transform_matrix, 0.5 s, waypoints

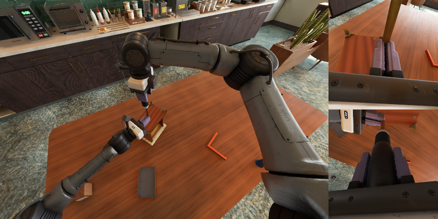R 537 -105 437, 1 1 -100, 73 -69 0, 34. L 539 -90 259, 40 -92 -4, -92 -40 0, 3. Base. Head -27 54. Camera 225 -33 764, 52 -27 -81, -45 -89 0
right matrix: 0.686 0.728 0.009 0.537 0.728 -0.686 0.008 -0.105 0.012 0.001 -1.000 0.437; gripper: 0.034
left matrix: 0.013 -0.917 0.399 0.539 -0.034 -0.400 -0.916 -0.090 0.999 -0.002 -0.036 0.259; gripper: 0.003
base: 0.000 0.000 0.000
head: -0.471 0.942

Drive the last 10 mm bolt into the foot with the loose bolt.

right matrix: 0.686 0.728 0.007 0.537 0.728 -0.686 0.010 -0.105 0.012 -0.001 -1.000 0.438; gripper: 0.000
left matrix: 0.014 -0.916 0.401 0.539 -0.035 -0.402 -0.915 -0.090 0.999 -0.001 -0.037 0.259; gripper: 0.020
head: -0.473 0.941
